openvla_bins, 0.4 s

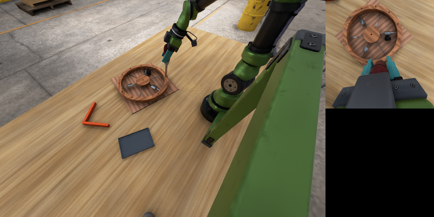R 12 -270 614, -42 48 77, 0 -85 53, 39. Camera 534, 0 -55 -83

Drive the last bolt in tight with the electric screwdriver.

128 127 128 128 128 128 80
